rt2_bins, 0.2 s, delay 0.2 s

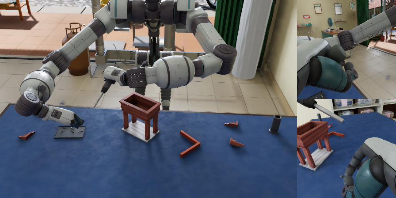R 744 -319 903, -52 28 -81, 41 91 5, 0, tips 24 51 133, 28 67 135, 9 56 79. L 567 -168 1034, -56 -19 -80, 21 91 -36, 0, tips 48 -77 128, 30 -51 81, 8 -50 81. Base. Camera 1868 103 1803, -83 -6 -55, -7 100 0

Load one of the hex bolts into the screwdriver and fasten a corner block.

0 138 142 142 134 146 125 255 128 128 128 128 128 128 128 128 128 128 128 128 128 128 128 255 128 128 128 128 128 128 128 128 128 128 128 128
